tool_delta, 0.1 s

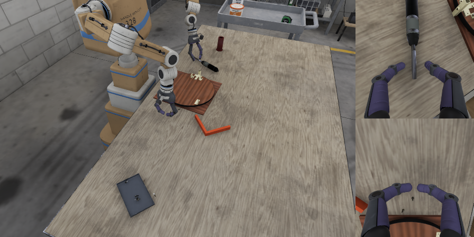R -56 798 807, -7 99 -12, -88 0 47, 9, tips 0 -13 130, 0 12 130. L 134 798 1353, 21 89 -41, -73 -14 -67, 43, tips 0 30 146, 0 -29 147. Base. Camera 824, 1 71 70, 100 -1 0

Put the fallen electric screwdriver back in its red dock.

R500500500500500500499i500500500 L511503486501499500507t500503500i500496500 B500500500
